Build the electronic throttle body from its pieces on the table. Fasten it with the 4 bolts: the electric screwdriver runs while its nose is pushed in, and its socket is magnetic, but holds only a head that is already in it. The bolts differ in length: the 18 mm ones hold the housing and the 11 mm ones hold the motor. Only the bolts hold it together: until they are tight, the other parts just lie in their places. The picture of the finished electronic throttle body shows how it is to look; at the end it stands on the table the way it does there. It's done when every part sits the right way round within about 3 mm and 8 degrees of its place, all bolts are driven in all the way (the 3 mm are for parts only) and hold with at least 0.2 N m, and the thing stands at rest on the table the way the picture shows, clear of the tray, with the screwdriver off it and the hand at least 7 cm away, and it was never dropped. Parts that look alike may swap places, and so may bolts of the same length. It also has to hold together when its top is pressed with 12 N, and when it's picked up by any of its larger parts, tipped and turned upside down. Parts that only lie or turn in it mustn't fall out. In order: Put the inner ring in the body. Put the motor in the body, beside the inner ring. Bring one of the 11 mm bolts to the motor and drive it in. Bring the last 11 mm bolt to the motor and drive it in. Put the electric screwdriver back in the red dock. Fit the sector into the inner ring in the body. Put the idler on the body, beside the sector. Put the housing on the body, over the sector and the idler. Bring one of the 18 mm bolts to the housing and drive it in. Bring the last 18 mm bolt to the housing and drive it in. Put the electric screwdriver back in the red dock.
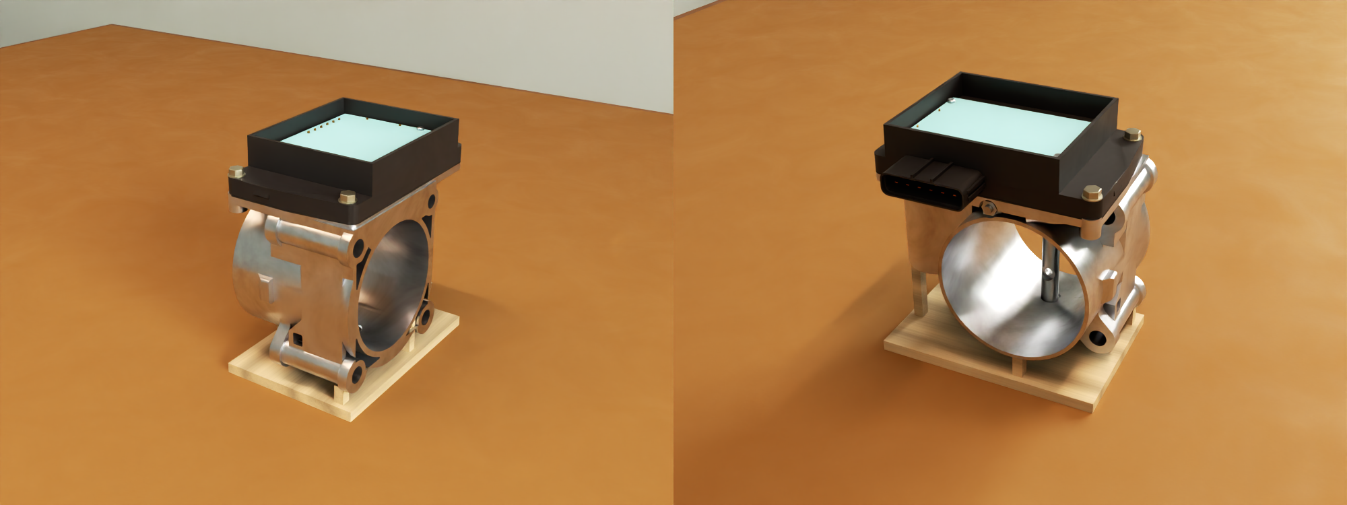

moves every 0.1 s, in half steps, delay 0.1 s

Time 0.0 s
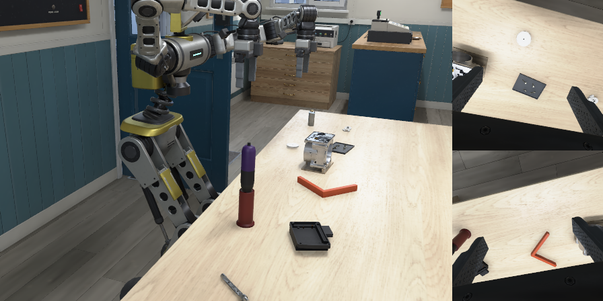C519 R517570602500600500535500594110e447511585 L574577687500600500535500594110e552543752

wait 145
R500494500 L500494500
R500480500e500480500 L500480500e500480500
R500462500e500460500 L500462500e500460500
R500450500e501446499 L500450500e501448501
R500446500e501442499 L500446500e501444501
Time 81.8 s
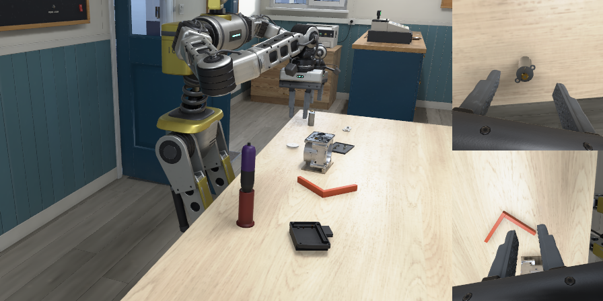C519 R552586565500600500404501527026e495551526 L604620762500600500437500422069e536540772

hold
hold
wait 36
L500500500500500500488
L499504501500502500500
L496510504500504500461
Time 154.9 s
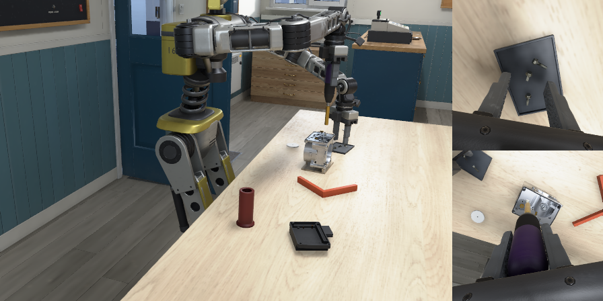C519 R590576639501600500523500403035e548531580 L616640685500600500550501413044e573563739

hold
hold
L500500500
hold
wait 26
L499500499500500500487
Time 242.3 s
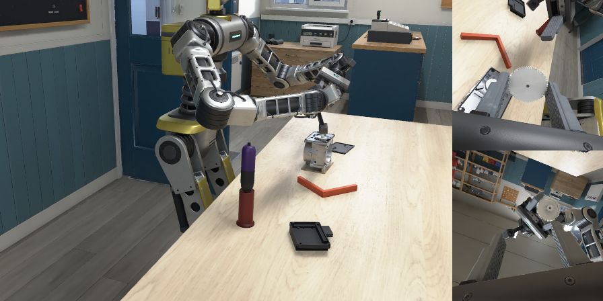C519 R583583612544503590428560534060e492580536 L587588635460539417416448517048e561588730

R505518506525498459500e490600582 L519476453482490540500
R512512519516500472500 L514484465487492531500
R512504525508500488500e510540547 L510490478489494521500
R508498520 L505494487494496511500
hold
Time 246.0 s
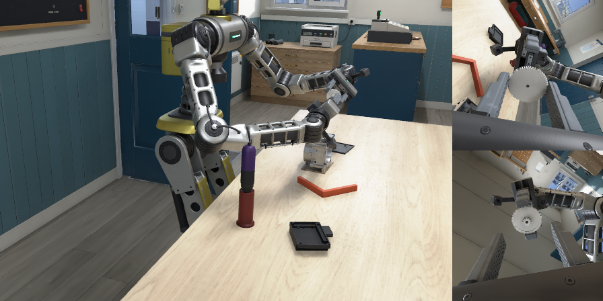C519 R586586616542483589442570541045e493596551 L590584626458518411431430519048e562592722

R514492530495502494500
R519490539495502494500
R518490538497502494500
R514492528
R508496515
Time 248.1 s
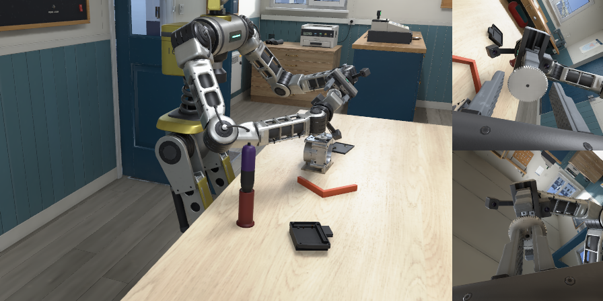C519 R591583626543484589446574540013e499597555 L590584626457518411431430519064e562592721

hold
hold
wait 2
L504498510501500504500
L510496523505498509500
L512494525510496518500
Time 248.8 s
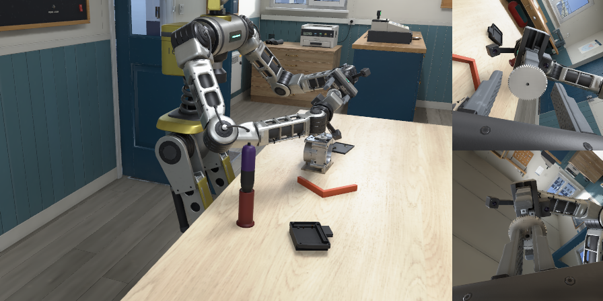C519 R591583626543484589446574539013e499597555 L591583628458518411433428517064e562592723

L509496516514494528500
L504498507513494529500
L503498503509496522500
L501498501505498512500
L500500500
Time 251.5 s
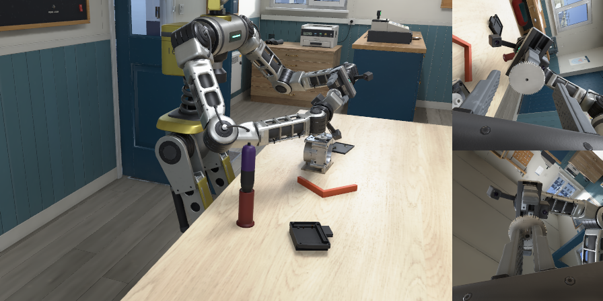C519 R591583626543484589446574539013e499597555 L592583628457517411449414509069e563591723

L492504485
hold
hold
L500500500500500500460
L500500500500500500460
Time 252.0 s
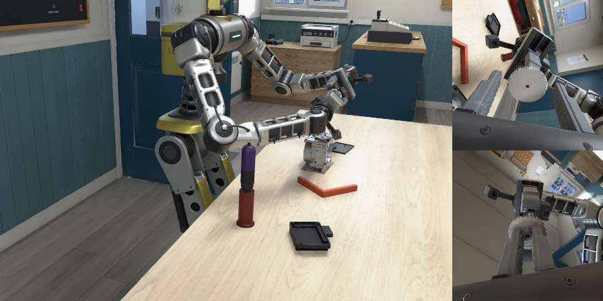C519 R591583626543484589446574539013e499597555 L590584626456516412450414509052e563591722

L500500500500500500490
L500500500500500500490
L500500500500500500490
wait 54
R500500500500500500515
R500500500500500500507
hold
hold
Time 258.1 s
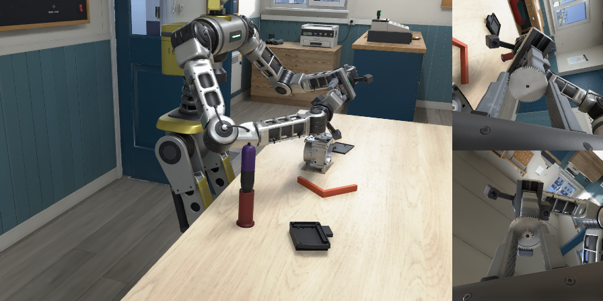C519 R591583626543484589446574539020e499597555 L590584626456516412450414509048e563591722

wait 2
R499500499
R492504483
R482508462500500500503
R473510438496500504500e464482460
R468512421488500508507
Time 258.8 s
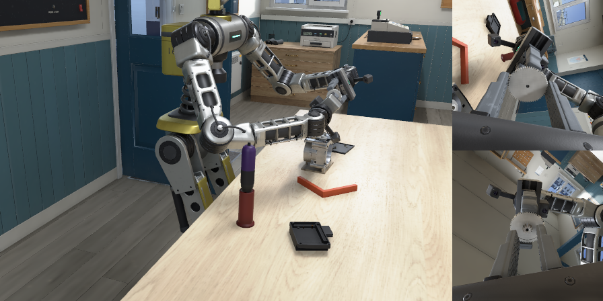C519 R587585618543486589445574539023e494595551 L590584626456516412450414509048e563591722

R468512408479500516500 L500504500510498505500
R469512404472500523508e464430427 L499508501521494511500
R474512400466500525500 L497516503535488517500
R475514401465500527508 L496522504547484525500
R477516400463502528500 L495524507552482528500
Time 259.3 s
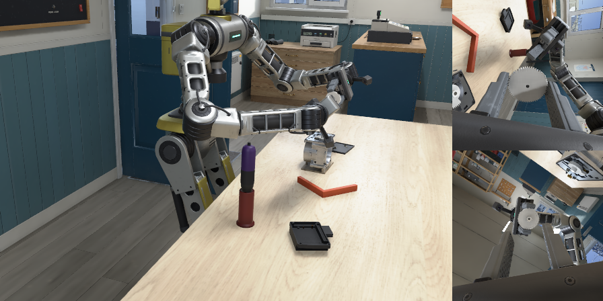C519 R579588592543519588430569520046e484577533 L590587626460532414462409484048e565587726

R475522398463502528507e482430462 L495524507554480527500e522470510
R472526398463502528500 L495524507553476525500
R472528398465504527508 L494524508553472525500
R472530398463504525500 L495524510551468524500
R474530397463504525508 L495522510550466522500
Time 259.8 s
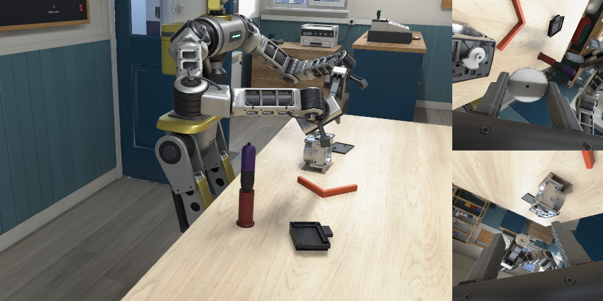C519 R572595564536557573415553501061e480563526 L588593628468563429493424436048e571578727

R472532398463506525500 L495522510550464519500
R474534400463506525507 L495522510547462516500
R472536398463506525500e507478493 L495522510546458515500
R474538400464506522507 L495520510546456512500
R474540397464508522500 L495520510545454508500
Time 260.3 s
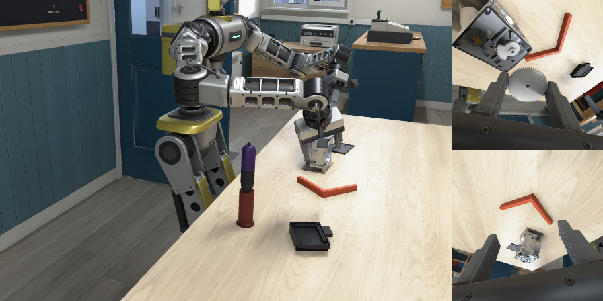C519 R564605536523585547405530492083e481557524 L587599631479586453532460414048e577573723

R472542398464508522508 L495518510542452505500
R474544400464508522500 L497520511541452503500
R475546401464506519506 L497518511538450500500
R474550402464506519500 L497518511537448496500
R473552408465508518503 L497518511537448493500
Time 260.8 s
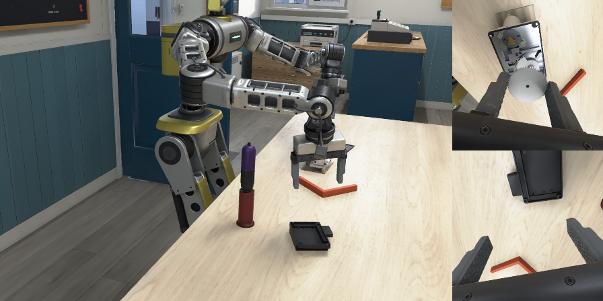C519 R557616508507599515401508493097e486557524 L586604634493598482570492429048e581570713

R481558431474506513500e519506507 L497526511533454495500
R488560454483502508500 L498534510526464496500
R495552477490500504500 L500536506516478497500
R499538493 L499532501
R501518499 L500518500500498500500
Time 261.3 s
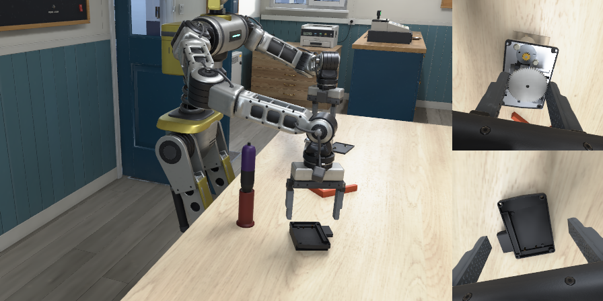C519 R553630496499600500400499495100e490560526 L586613636500600501587501450048e581571706

hold
L500500500500500500500
hold
hold
hold
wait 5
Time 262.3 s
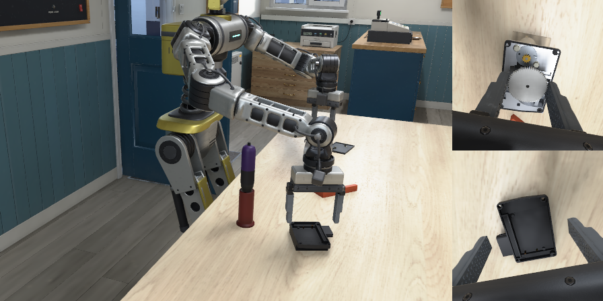C519 R554631496500600500400500495100e490560526 L586613636500600501587501451048e581571706

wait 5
L500504500504498499500
L501510501509494498500
L500512500513492496500
L500514500513492496500
L500514500513494496500
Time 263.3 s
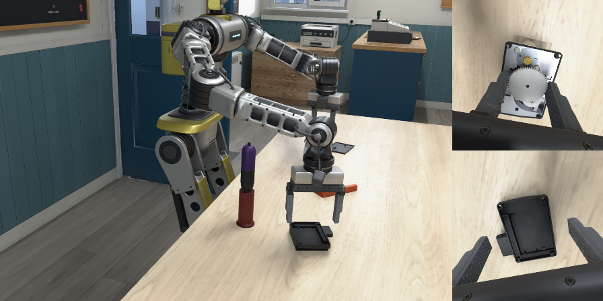C519 R554631496500600500400500495100e490560526 L586616636502600509589503455048e581571703

L499512501511494498500
L499510501509496498500
L500510500
L501508499
hold
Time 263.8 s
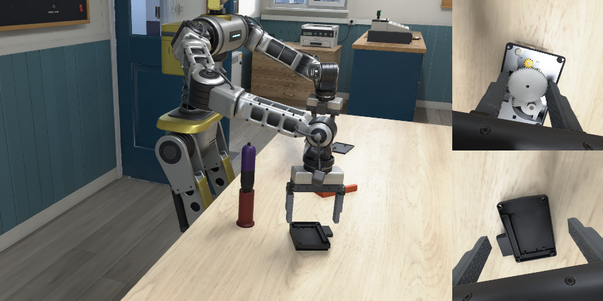C519 R554631496500600500400500495100e490560526 L586619636503599515591504458048e581572700

hold
L499500499
hold
hold
L501500499500502500500
L501500499499506501500
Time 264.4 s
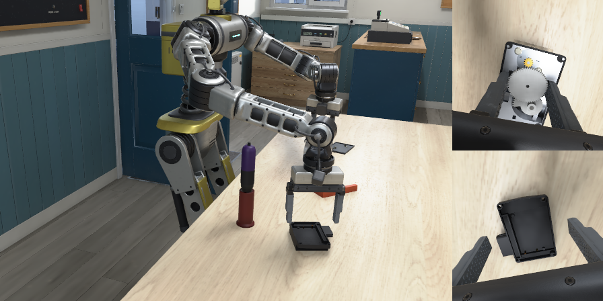C519 R554631496500600500400500495100e490560526 L586619636503599515591504458048e581572699

L500500500500510503500
L500500500501512501500
hold
L500500500500504500500
L500502500496500501500
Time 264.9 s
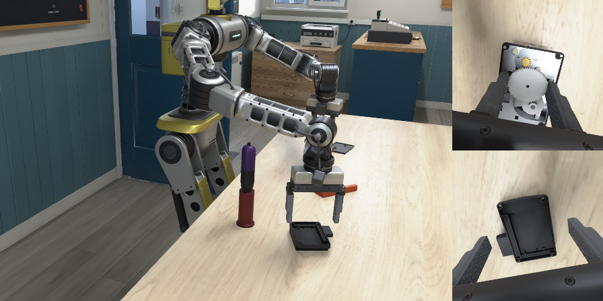C519 R554631496500600500400500495100e490560526 L586619636503599515587505451048e581572699

L500504500493498501500
L500502500491496502500
L500502500491494502500
L499502499491496502500
L499502499491502502500
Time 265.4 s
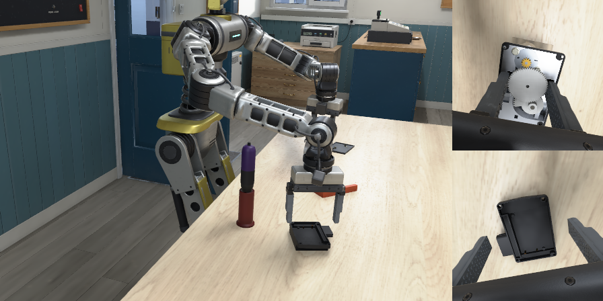C519 R554631496500600500400500495100e490560526 L586619636501600508588503453048e580573703

L500502500491506502500
L500502500491508502500
L500502500491504502500
L500502500491494502500
L500502500491496502500
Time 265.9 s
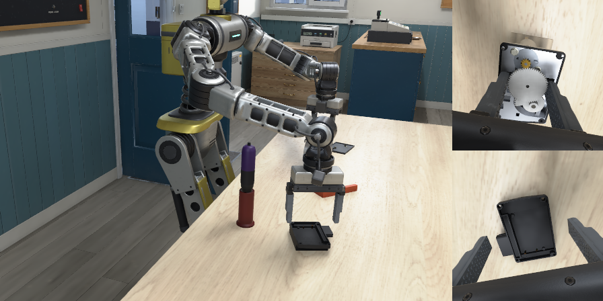C519 R554631496500600500400500495100e490560526 L586619636499600500587501450048e580574707

L500502500491502502500
hold
L500502500501500499500
L500502500504498499500
hold
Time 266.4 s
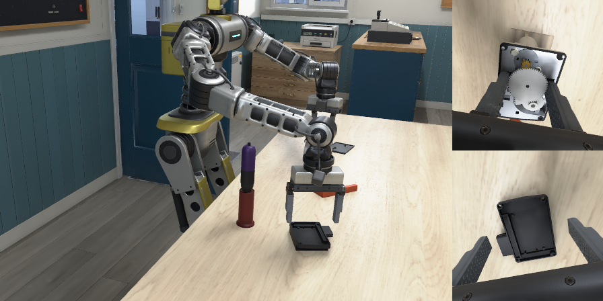C519 R554631496500600500400500495100e490560526 L586619636498600496587499451048e579574709

hold
hold
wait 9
L500502500500500500514
L500502500500500500508
hold
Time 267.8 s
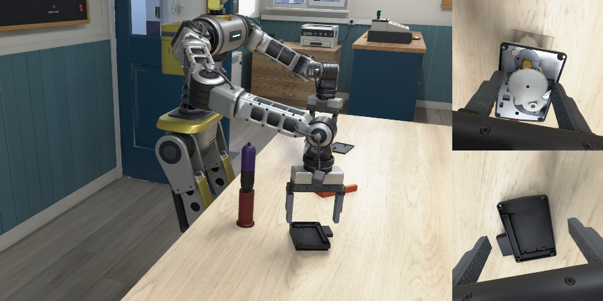C519 R554631496500600500400500495100e490560526 L586620636498600497587500451056e579574709

hold
L500498500
L500486500
L500470500
L500458500500500500506
L500456500500500500504
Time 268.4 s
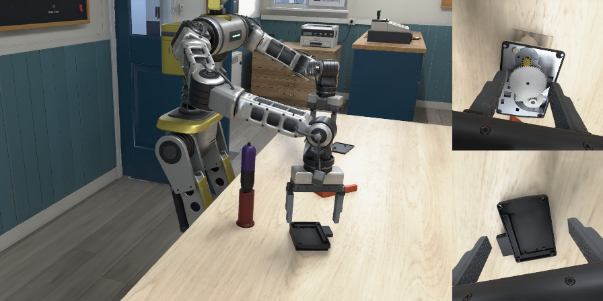C519 R554630496500600500400500495100e490560526 L586615636498600497587500452056e580572708

L500464497
L499478499
L500490500
hold
hold
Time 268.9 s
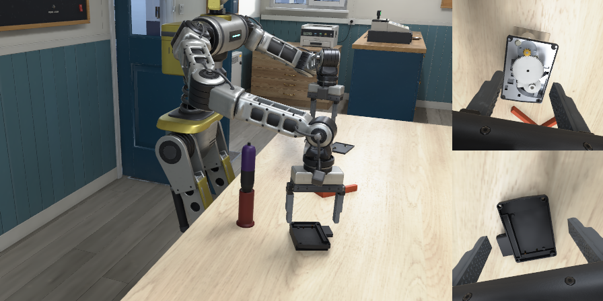C519 R554630496500600500400500495100e490560526 L586609635498600497587500451060e581570707

L500500500
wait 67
R500504500
R500520500
R501540499500502497500
R503554497
R501556499
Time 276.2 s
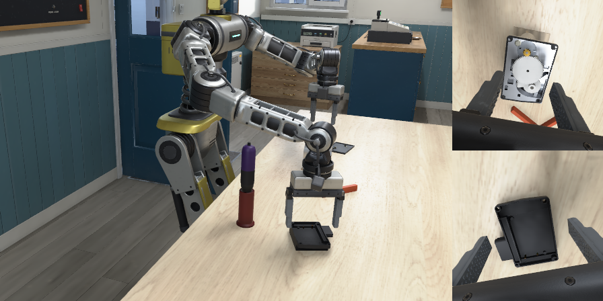C519 R554636496501600500400501496100e492563528 L586609635498600497587500452060e581570707

R501546501
R500530500
hold
R500502500
R500500500500500500460
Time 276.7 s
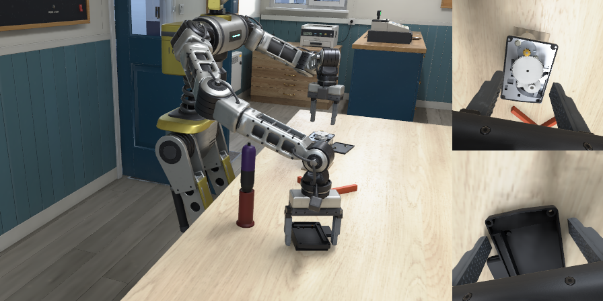C519 R554645496501600500400501496100e494566530 L586609635498600497587500452060e581570707

R500500500500500500460
R500500500500500500460
R500500500500500500490
R500500500500500500490
R500500500500500500490
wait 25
R500492500 L500498500499500501505
R500472503 L501494501495502507500
